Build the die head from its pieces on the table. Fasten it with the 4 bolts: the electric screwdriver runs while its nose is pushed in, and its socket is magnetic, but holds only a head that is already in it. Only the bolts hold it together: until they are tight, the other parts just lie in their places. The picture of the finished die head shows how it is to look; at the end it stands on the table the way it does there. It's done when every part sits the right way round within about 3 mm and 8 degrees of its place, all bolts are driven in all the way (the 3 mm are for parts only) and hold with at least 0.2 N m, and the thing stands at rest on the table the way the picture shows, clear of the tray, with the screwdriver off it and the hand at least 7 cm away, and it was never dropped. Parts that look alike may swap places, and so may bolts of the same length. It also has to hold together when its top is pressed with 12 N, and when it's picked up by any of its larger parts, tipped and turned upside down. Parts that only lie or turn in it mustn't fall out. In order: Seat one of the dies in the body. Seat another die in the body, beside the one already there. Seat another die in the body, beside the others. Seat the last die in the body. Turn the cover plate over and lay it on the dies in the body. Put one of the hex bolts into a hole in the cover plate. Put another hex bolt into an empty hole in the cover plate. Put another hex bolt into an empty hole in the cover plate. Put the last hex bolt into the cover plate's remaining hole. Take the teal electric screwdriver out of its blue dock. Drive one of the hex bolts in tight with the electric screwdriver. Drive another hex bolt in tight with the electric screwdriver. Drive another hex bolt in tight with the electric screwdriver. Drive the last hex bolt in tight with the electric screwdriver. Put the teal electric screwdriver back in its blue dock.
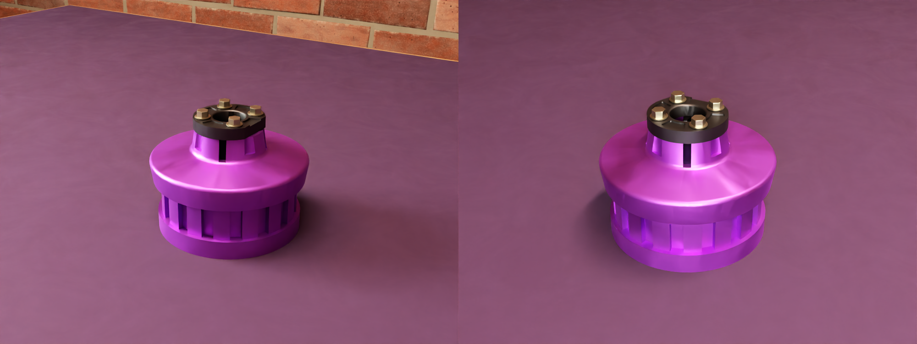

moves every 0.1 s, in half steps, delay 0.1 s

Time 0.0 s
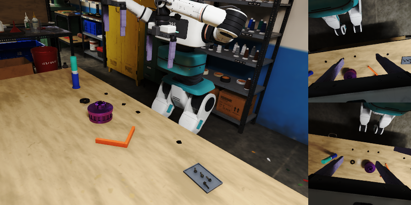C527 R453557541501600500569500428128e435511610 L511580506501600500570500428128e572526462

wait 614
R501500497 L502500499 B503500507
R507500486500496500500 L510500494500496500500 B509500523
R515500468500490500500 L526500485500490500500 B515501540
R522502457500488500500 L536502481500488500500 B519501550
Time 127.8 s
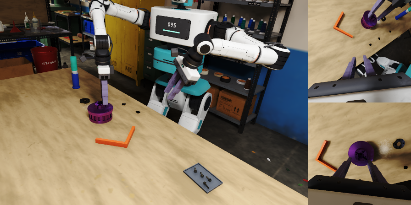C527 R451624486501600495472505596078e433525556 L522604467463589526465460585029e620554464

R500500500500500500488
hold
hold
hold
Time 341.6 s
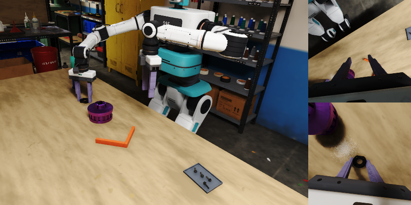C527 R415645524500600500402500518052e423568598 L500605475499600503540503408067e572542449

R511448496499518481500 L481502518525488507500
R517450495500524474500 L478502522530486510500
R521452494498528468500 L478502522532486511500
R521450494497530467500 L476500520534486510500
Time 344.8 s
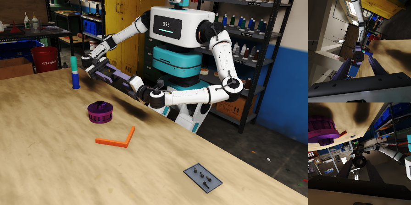C527 R461602506569501428564453561052e432589628 L465600502433500574538586534068e584589461

hold
hold
hold
hold
hold
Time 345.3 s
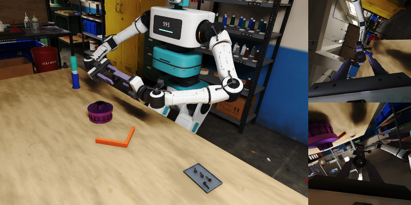C527 R462602506568500427564450559052e432589628 L465600502433500574538586534068e584589461

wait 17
R498500501501500502500 L498500501500500500497
R497500508503498507500 L493502509500500500507
R493500516506496515500 L487502516500502500490
R490502523511494522500 L487502516
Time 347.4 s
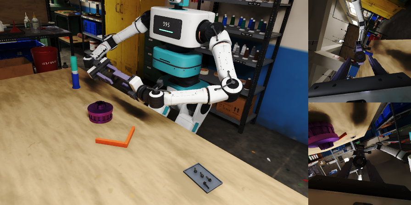C527 R461602507569506427566452558052e431587630 L463600504434500575538586534065e582589461

R484502530512492525500 L488502513502500499492
R481502533514490529500 L490502513
R480502536515490533500 L490502513500500500500
R478502537515490533500
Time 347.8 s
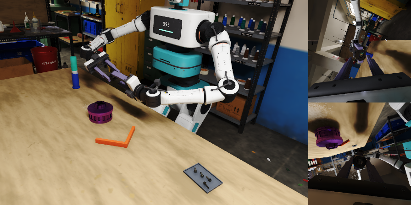C527 R457603515569529434572462558052e426576633 L461601507434499575538586535057e580591462

R476502536515492533500 L498500501500500500492
R477502535515492533500
R478502537515490531500 L500500500500500500489
R476500538515490531500
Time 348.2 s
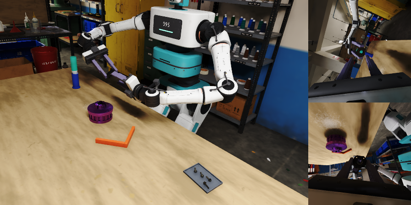C527 R452603522564550442576472559052e424568635 L460601507434499575538586535039e580591462

R474500536515492533500
R476500536515492533500
R474498538515490531500
R474500538515490531500
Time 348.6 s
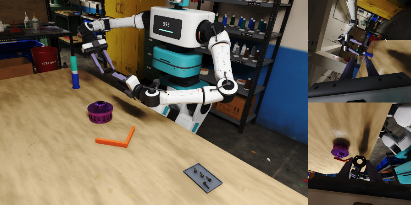C527 R446604531550573454577486562052e423559637 L460601507434499575538586535038e580591462

R474500536515490531500
R477498533514492529500
R479498528510494526500
R484500519507496519500
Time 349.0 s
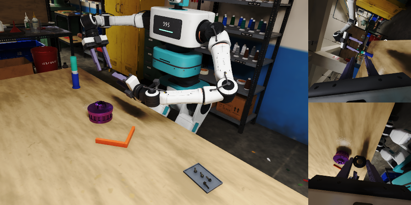C527 R440604539535587464575497566052e422555638 L460601507434499575538586535038e580591462

R490500513506496510500
R496500506
R499500503501500502500
hold
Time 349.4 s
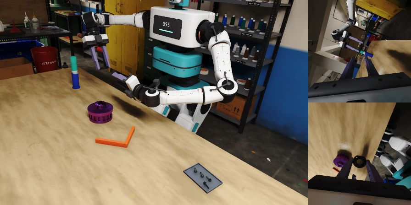C527 R439604540531589467574499567052e422554638 L460601507434499575538586535038e580591462

hold
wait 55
L502498499500500500518
R504500494498500494500 L510498492
R511502485495502487500 L519500482500500500531
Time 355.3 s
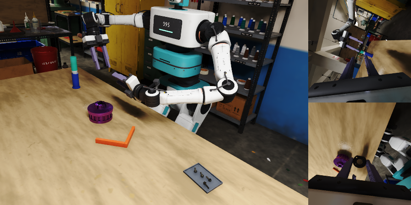C527 R439604540530589467574500567052e422554638 L461601507434499575538586535038e580591462

R516502476489506478500 L519500477
R521502472487508473500 L516500481
R522500470485510469500 L510500487
R523500465485510467500
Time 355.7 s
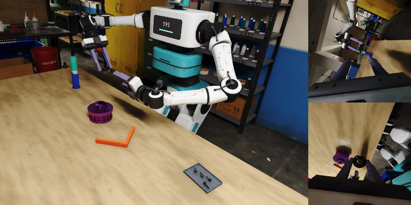C527 R443604535544580459576491564052e423558638 L465600503434499575538586535069e583589461

R524500462485510467500
R524500464485510467500
R523498465485510467500
R521498466482510466500
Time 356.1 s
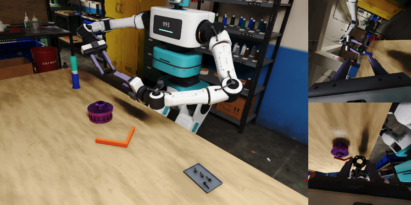C527 R448604528557563448577480560052e423563638 L465600502434499575538586535069e583589461

R522500468482508466500
R522498468485510467500
R523498465487510467500
R521498466485510467500
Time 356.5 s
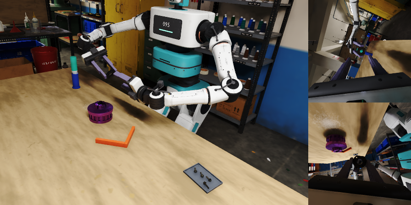C527 R453604519567537436574465558052e426573636 L465600502434499575538586535069e583589461

R521496466485510467500
R521496466485510467500
R520498468485508469500
R518498469488508475500
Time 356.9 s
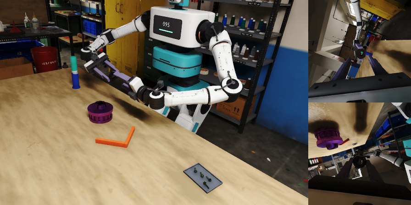C527 R458603512569512428568454558052e430584632 L465600502434499575538586535069e583589461

R519498473491506484500
R519498477497502493500
R514498486
R504500494500500500500
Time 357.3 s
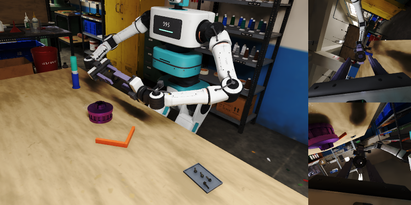C527 R461603506567501426564450558052e432589629 L465600502434499575538586535069e583589461

hold
R500500500
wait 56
L500500500500500500495
L496502506
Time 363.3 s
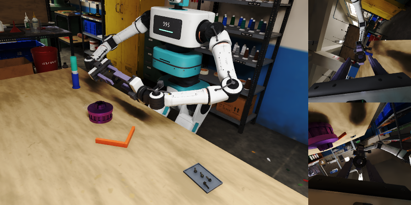C527 R462603506567501426564450558052e432589629 L465600502434499575538586535069e583589461

L488504513500500500492
L485502517
L488500513500500500496
L490500513
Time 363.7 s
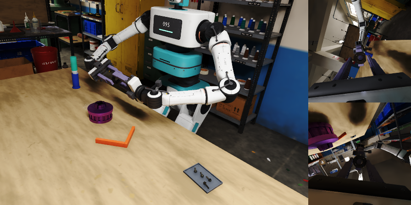C527 R462603506567501426564450558052e432589629 L462601505434499575538586535057e581591462

L490500513
hold
L498500501
L500500500500498500492
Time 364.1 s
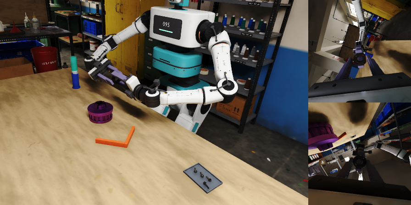C527 R462603506567501426564450558052e432589629 L461601507434499575538586535057e580591462

hold
L500500500
L500500500500500500490
hold
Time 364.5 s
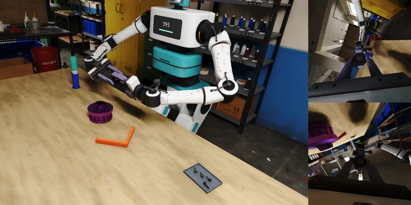C527 R462603506567501426564450558052e432589629 L461601507433499575538586535049e580591462

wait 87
R500500500500500500514
R500500500500500500512
hold
hold
hold
hold
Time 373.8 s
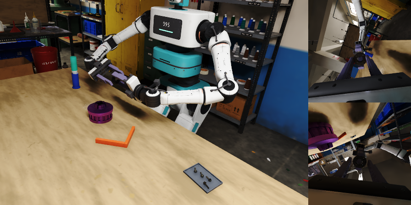C527 R462603506567501426564450558064e432589629 L461601507433499575538586535048e580591462

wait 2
R497500503
R488500513500500500505
R479500523
R474500532
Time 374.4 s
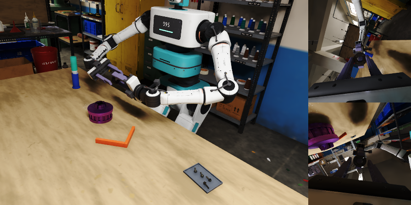C527 R460603508567501426564450558064e432588631 L461601507433499575538586535048e580591462

R472500533
R477500524
R485498517501498502494 L499500498497502499500
R493496514503498507500 L495504493491502495500
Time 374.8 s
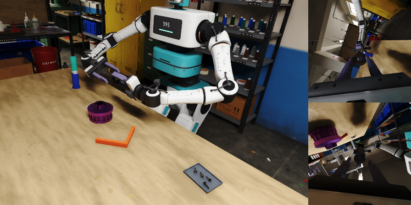C527 R455602514568501426564450558069e432586635 L461601507434500575538586534048e580591462

R494494511507496517489 L493508488485502489500e488466477
R494490513512494523500 L491512484479504485500
R493488516513492527482 L490514480474506483500
R488492520515492531500 L489516478471506481500
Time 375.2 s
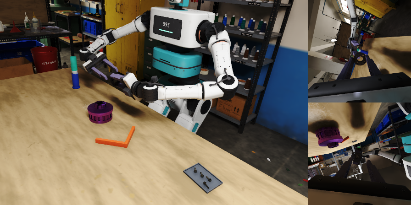C527 R453601517569518430570457557051e428578637 L459603504437518576548585519048e576582457

R486494523515490533494 L490516476468504480500
R486496525515490533500 L490516476468504480500
R487500527515492531493 L490514476468504480500
R483502528515492531500 L492514475468506480500
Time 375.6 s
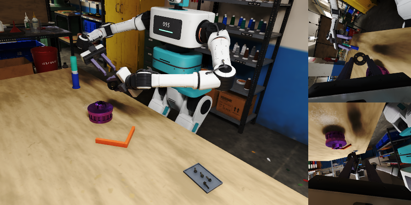C527 R450600522566540437575467558038e425570638 L457607500444542571560580500048e571574453

R482506531515490533494 L491514473468506480500
R482508531515490533500 L491514471470504480500
R482508531517490532500 L491514471470504480500e454448499
R483508533517490532500 L491512471469506482500
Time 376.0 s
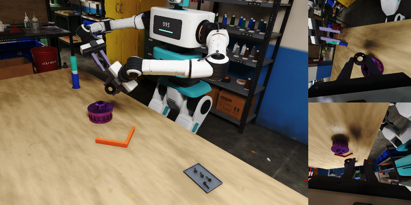C527 R446601529556565449577481560032e423562639 L454611493457568559573565478048e559560451

R480508532515492533500 L491512471469506482500
R480506532515492533500 L491512473468506480500
R482504531515490531503 L493512473468506480500
R483504526513492527500 L493512471468504480500
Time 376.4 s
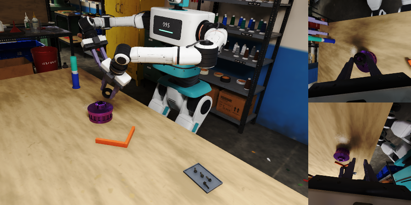C527 R442603536543580459577492563032e423558639 L452613488469584544579549462048e551553453

R487504520511494522500 L492510469468504480500
R491504514509494516500 L492508469468506480500
R493502509506496510503 L493508471468506480500
R498500505502498506495 L493508471469504482500
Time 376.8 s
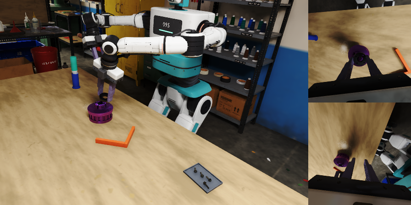C527 R439604540532589467575498567035e422555638 L451616481485596523583525450048e538546459

L493508471472504483500
L493510473474504484500
L496516480480504488500
L498522490489502494500
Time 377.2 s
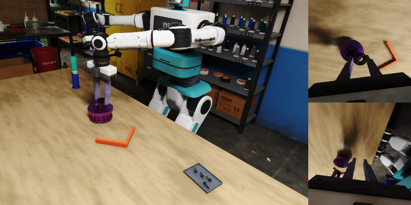C527 R439604540530589467574499567030e422555638 L449620475499600502583502444048e526542468

L500522496
L500514500
L500504500500500500500
hold
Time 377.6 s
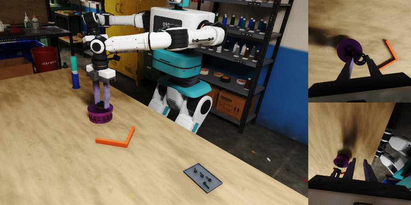C527 R439604540530589467574499567030e422555638 L449623474500600500583500444048e525544469

hold
hold
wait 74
L497500508498500501500
L490500523495500504500
